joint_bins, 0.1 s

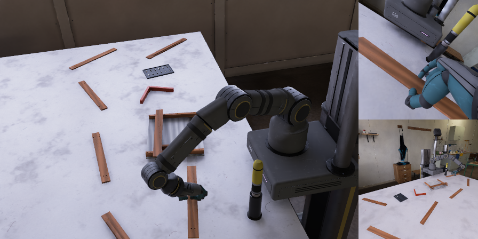R joints -21 58 1 64 6 97 -147, 431 143 824, -4 -26 -97, -99 14 0, 17, tips 15 18 91, 14 58 92, 5 38 53. Torso joints 510. Base. Camera 563 1019 1802, -10 -80 -59, -98 17 -6

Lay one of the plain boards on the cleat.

128 127 128 128 128 129 128 6 128 128 128 128 128 128 128 128 128 128 128 128 128
